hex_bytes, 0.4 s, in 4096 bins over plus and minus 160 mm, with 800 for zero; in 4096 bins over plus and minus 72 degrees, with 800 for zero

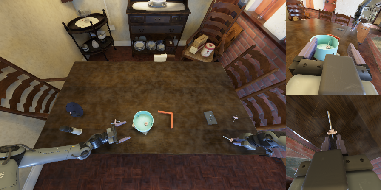R 712 809 26, 0 100 0, 56 0 83, 22. L -113 690 95, 94 0 33, 33 3 -94, 94. Base. Head 0 62. Camera 842, 0 88 47, 100 0 0

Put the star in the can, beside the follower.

8037F6882800800800C41800800800800800800000800800800800800
